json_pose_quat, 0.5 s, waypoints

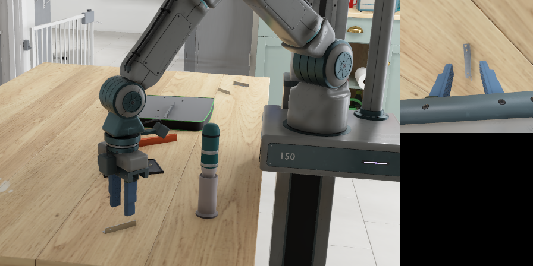R 436 -395 50, -4 0 -100, 69 72 -2, 40. Base. Camera 1640 -133 581, -95 -9 -29, -11 99 4
{"arm": {"position": [0.436, -0.395, 0.050], "rotation": [0.016, -0.374, -0.927, 0.006], "gripper": 0.040}, "base": [0.000, 0.000, 0.000]}

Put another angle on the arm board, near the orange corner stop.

{"arm": {"position": [0.435, -0.396, 0.045], "rotation": [0.004, -0.390, -0.921, 0.001]}}
